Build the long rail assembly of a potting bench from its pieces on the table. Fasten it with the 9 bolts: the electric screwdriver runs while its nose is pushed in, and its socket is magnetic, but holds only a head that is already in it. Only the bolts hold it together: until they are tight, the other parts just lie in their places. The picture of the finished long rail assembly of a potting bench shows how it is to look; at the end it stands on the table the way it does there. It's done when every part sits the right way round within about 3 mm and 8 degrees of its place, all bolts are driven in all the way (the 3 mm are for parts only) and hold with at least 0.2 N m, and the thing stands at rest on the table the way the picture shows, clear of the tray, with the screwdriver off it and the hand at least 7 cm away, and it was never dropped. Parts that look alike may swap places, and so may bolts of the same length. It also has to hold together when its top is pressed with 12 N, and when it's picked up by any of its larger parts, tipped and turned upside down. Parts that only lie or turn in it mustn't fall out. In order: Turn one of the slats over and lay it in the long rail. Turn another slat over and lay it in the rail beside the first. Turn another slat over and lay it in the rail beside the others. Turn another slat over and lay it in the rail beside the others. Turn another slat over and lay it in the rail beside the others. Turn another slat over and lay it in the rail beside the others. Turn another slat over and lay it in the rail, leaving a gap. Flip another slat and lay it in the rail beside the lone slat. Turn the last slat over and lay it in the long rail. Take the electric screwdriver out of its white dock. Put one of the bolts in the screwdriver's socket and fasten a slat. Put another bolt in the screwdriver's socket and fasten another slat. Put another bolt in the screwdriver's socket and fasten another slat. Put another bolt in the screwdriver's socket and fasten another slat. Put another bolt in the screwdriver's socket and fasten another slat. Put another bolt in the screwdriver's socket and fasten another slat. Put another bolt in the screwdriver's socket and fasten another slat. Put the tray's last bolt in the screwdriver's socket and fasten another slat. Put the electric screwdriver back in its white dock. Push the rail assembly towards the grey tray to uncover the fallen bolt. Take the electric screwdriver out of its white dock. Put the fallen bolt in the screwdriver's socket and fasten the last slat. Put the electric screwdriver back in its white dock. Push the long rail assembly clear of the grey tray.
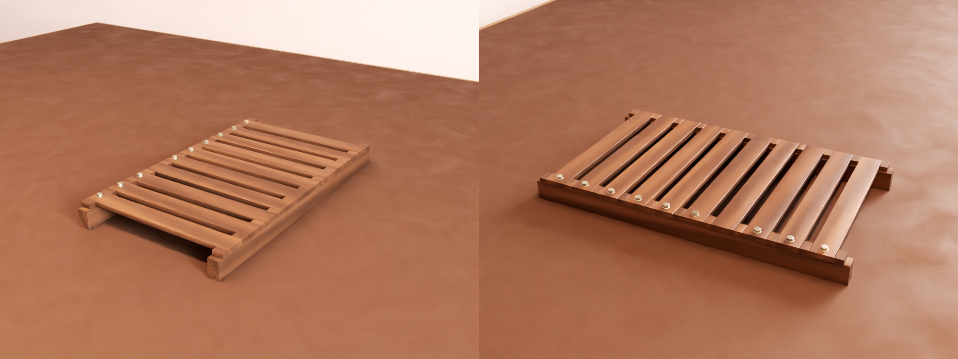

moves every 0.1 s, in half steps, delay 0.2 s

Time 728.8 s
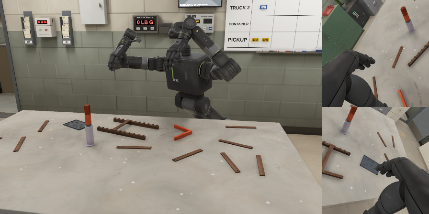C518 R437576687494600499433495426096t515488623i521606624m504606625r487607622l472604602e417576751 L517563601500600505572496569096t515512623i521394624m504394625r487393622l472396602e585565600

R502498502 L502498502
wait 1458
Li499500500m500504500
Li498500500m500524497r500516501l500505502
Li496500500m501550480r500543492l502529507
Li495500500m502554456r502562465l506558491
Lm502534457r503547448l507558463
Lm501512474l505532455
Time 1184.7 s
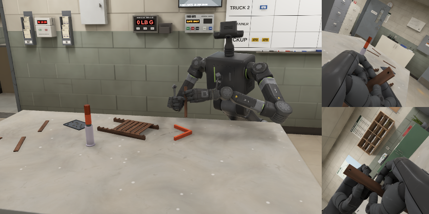C518 R538614620568481430427477435009t517529606i518564608m507544574r490540566l479540559e529654737 L530607623427526564569530566007t518469607i518438607m506455563r490457556l478458551e656623597

Rt500500499i500497498r500500499
Rt500502498i501493497m500500497r500500497l500500498
Rt500503498
Rt500504499i501494498m500500497r500500497l501500497
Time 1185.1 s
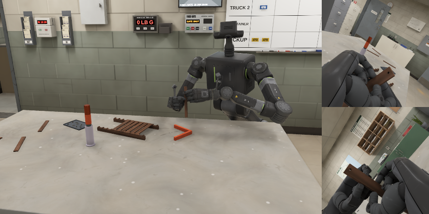C518 R538614620568481430427477435008t517530606i518563608m507544574r490540566l479540559e529654737 L530607623427526564569530566007t518469607i518438607m506455563r490457556l478458551e656623598

Rm500500497r500500497
Rm500500497r500500497l501501498
Ri501494498m500500497r500500497l500500498
Rm500500497r500500497l500500498
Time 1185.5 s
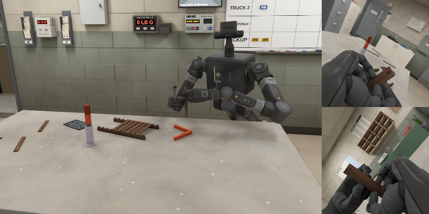C518 R538614620569481430427477435007t517531606i518562608m507544570r490540562l479540556e529654737 L530607623427526564569530566007t518469607i518438607m506455563r490457556l478458551e656623598

Rm500500497l500500498
Rm500500497r500501497l500501498
Rm500500497l500501498
Rm500501498
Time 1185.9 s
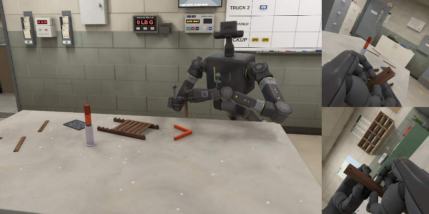C518 R538614620568481430427477435007t517531606i518562608m507544566r490540559l479540553e529654737 L530607623427526564569530566007t518469607i518438607m506455563r490457556l478458551e656623598

Rr500501499l500501499 Li501506497
Rm500501499
Rr499502499
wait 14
Lt500496498i501504498
Lt500499500i500501500
Lt500501500i500499500
Lt500502500i500498500
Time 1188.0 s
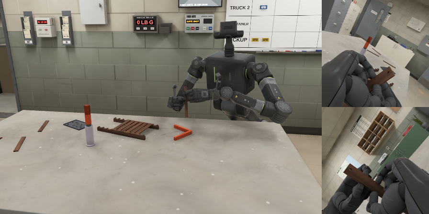C518 R538614620568481430427477435007t517531606i518562608m507545563r490542556l478542551e529654737 L530607623427526564569530566007t518469607i518438607m506455563r490457556l478458551e656623598

Lt500503500i500497500
Lt500503500i500497500
Lt499506500i499495500m500501505r500502503l500500502
Li499495500m500501506r500502506l501502505
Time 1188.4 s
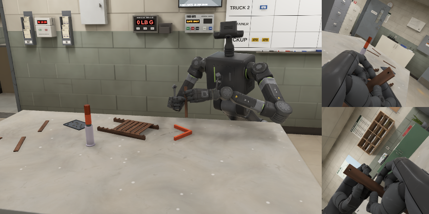C518 R538614620569481430427477435007t517531606i518562608m507545563r490542556l478542551e529654737 L530607623427526564569530566010t518471607i518436607m506455563r490457556l478458551e656623597

Lt499503500m500500506r500502506l500502503
Lm500500506r500500503l501502505
R500498504 L506496499m500500505r500500502l500501504
R495498507 L520492488m500500504r500500502l500501504
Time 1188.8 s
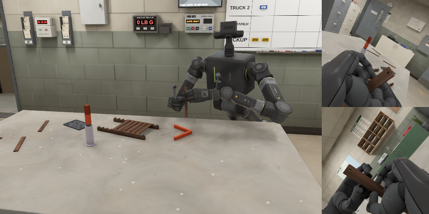C518 R538614620568481430427477435007t517531606i518562608m507545563r490542556l478542551e529654737 L530607623427526564569530566018t517476607i517430607m506456568r490460561l479460555e656623597

R491500509 L531486477
R491500511 L535484474r500500502
R491500509502500502500 L533488478r500500502
R491500505505498507500 L522490486496502498500
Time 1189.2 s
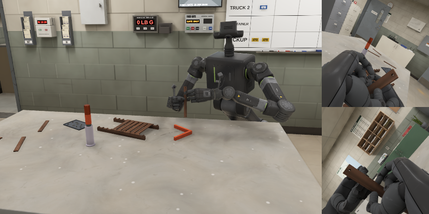C518 R537614621568481430427477435007t517531606i518562608m507545563r490542556l478542551e529654738 L533606620427526564569530566018t517476607i517430607m506456574r490460564l479461559e661620596

R492502497509496513500 L515492494491504495500
R489506493514492522500 L519490492485508490500
R489508491517490528500 L526490487481510488500
R487506490519490530500 L530488481480510486500
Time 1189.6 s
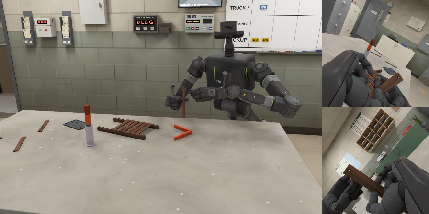C518 R535615622570487430429476434007t517531606i518562608m507545563r490542556l478542551e525652739 L538604617429529564570531565018t517476607i517430607m506456574r490460566l479461559e667613594

R487508490521490531500 L532490484478508485500
R485508490521490531500 L532488484478510485500
R485508490521490531500 L532488484478510485500e520456498
R487506488521490531500 L532486482478510483500
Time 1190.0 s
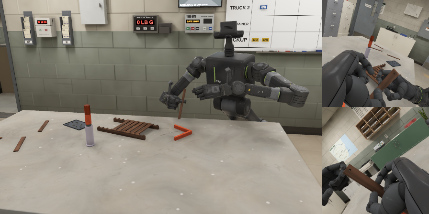C518 R532618620576511435440472425007t517531606i518562608m507545563r490542556l478542551e512642738 L545603612436545563577532555018t517476607i517430607m506456574r490460566l479461559e673597591

R489506489519490530500 L532486482478510483500
R489508489519490530500 L534486484480512486500
R491508489518490532500 L534488484480512486500
R491508489520492533500 L534488482478510485500
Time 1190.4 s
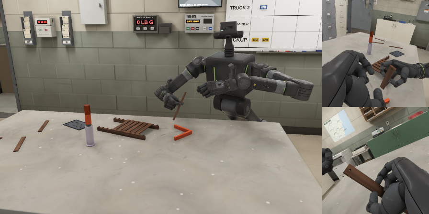C518 R528621619575536444452471417007t517531606i518562608m507545563r490542556l478542551e504632733 L553602608447561559584531544018t517476607i517430607m506456574r490460566l479461559e677590591

R491508489521490531500 L534488482476510485500
R491508489521490531500e484450466 L532490484478510485500
R491508487519490530500 L532488484480510486500
R489508487519490530500 L532490484478510485500
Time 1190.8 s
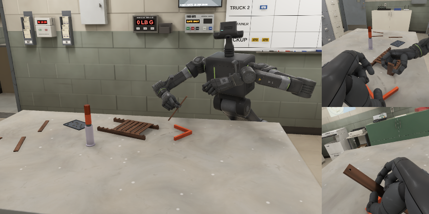C518 R524624617568559456465474410007t517531606i518562608m507545563r490543556l478542551e499623727 L561601603458575551590528533018t517476607i517430607m506456574r490460566l479461559e680587592

R491510489521490531500 L532492486478510483500
R489508489520490533500 L530490485478510483500
R489508489519490530500 L530488485478510485500
R491510489519490530500 L532488486478512485500
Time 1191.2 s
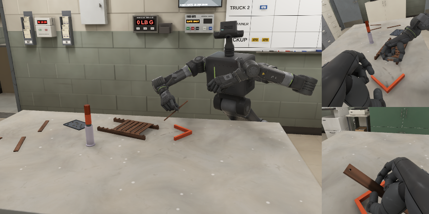C518 R521626615555578471477481405007t517531606i518562608m507545563r490543556l478542551e497614719 L568599598471586541595522522018t517476607i517430607m506456574r490460566l479461559e681584592

R491510489519492530500 L534488486478510485500
R491510487518490532500 L532490486478510483500
R493512487519490530500 L532490486478510483500
R493512487521490531500 L532490486478510485500
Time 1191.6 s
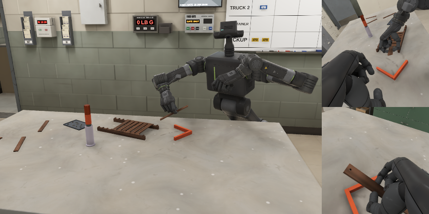C518 R517628613538592486487491401007t517531606i518562608m507545563r490543556l478542551e498606710 L576597593483594529598514512018t517476607i517430607m506456574r490460566l479461559e681581592

R493512489521490531500 L532490486480510486500
R493512489519490530500 L528490487480510486500
R493512491517492528500 L523490491481508488500
R495508493514494522500 L519492494487506490500
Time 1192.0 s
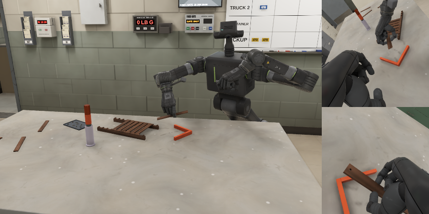C518 R514630610517598503495503400007t517531606i518562608m507545563r490543556l478542551e501598701 L583596588495599514600504503018t517476607i517430607m506456574r490460566l479461559e681579592

R496502496508496515500 L513496495491504493500
L506498499
R500498502
hold
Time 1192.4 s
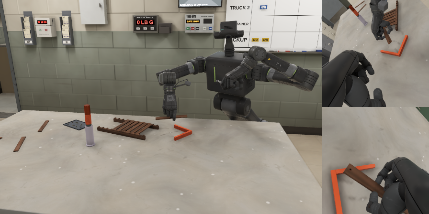C518 R512632608501599513499513401007t517531606i518562608m507545563r490543556l478542551e505594694 L588594585503600504600497499018t517476607i517430607m506456574r490460566l479461559e681578592

hold
hold
hold
B500497502
B500492506
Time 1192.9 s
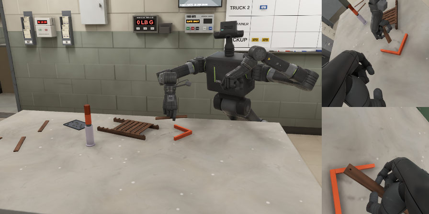C518 R512632608500599513499513401007t517531606i518562608m507545563r490543556l478542551e505594694 L588594585503600504600497498018t517476607i517430607m506456574r490460566l479461559e681578592

B500487510
B500481514
B500475518
B501470523
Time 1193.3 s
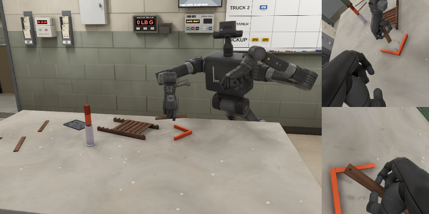C518 R511632609500599513502513401007t517531606i518562608m507545563r490543556l478542551e501594695 L588595588503600504600497501018t517476607i517430607m506456574r490460566l479461559e680578597

B501465527
B501460531
B501455533
B502451536
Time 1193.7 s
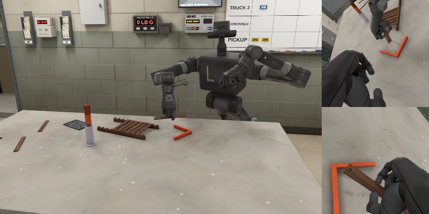C518 R509632610499599513508513401007t517531606i518562608m507545563r490543556l478542551e495594695 L587595594503600504600497508018t517476607i517430607m506456574r490460566l479461559e679578608

B502447540
B502444543
B502440545
B503437548
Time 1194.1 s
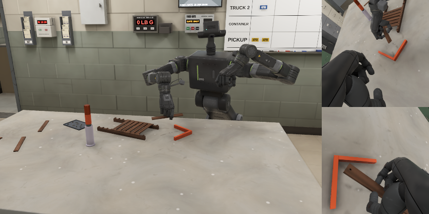C518 R505632612497599513520513403007t517531606i518562608m507545563r490543556l478542551e482594694 L584595605502600504598497519018t517476607i517430607m506456574r490460566l479461559e674578628

B503433551
B504431552
B504430553
B504427555
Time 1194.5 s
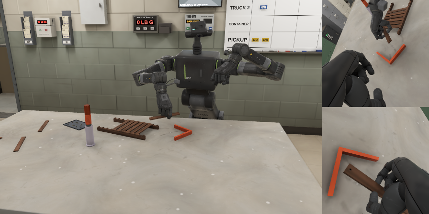C518 R500632613495599512534513407007t517531606i518562608m507545563r490543556l478542551e466594692 L579595618502600505594497533018t517476607i517430607m506456574r490460566l479461559e665578654

B503426556
B503427555
B504426556
B504425557
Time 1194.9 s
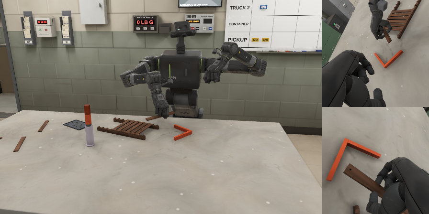C518 R494632614494599511548513413007t517531606i518562608m507545563r490543556l478542551e447594686 L571594632501600505588497548018t517476607i517430607m506456574r490460566l479461559e650578681

B504425557
B504427555
B504428554
B503430553
